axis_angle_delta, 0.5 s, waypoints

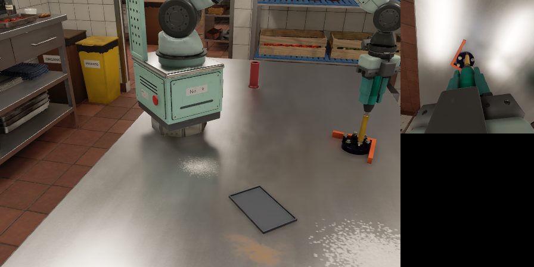R 366 -466 942, 0 0 -100, -95 32 0, 33. Camera -540 -1012 1318, 47 76 -46, 85 -53 0

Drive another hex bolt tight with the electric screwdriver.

position: 0.1 -0.1 -0.3; rotation: -0.58 -0.79 0.17 0.1; gripper: 2.3
